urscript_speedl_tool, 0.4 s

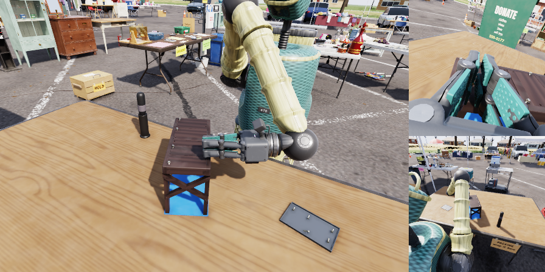R 29 332 483, -99 13 7, 7 5 100, 6. Base. Camera 564, 3 53 85, 100 -5 0

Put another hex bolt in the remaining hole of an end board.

speedl(in_tool([-0.004, 0.001, 0.000, 0.00, 0.00, -0.02]), a=5)
rq_move(242)
set_base([0.000, 0.000, 0.000])
